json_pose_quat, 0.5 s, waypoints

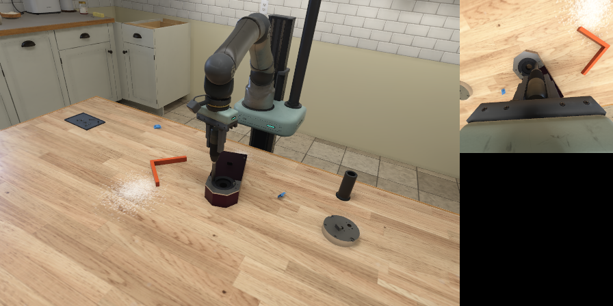R 690 120 182, 1 1 -100, -18 -98 -1, 30. Base. Camera 1334 464 617, -77 -35 -53, -46 88 8
{"arm": {"position": [0.690, 0.120, 0.182], "rotation": [0.004, -0.996, 0.088, -0.004], "gripper": 0.030}, "base": [0.000, 0.000, 0.000]}

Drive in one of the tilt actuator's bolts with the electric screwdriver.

{"arm": {"position": [0.691, 0.120, 0.177], "rotation": [0.000, -0.996, 0.088, -0.007], "gripper": 0.000}}
